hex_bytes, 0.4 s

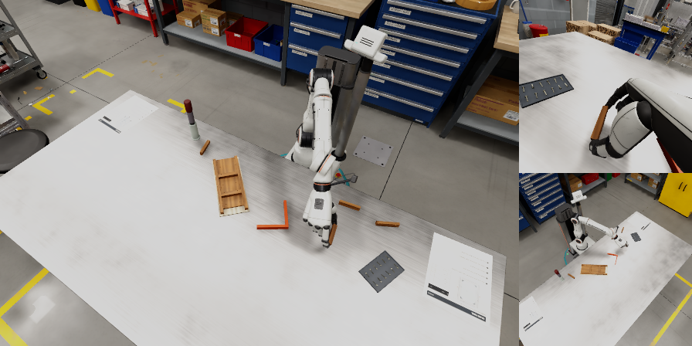R 279 1046 532, 32 94 -14, -41 1 -91, 58, tips 22 12 177, 21 119 178, 9 64 89, -15 61 80, -31 60 72. Base. Camera 1847, 0 78 63, 100 0 0

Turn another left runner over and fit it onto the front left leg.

8258048077FD47A7FEAE8800800800800800800800800800800800800800800800800800800
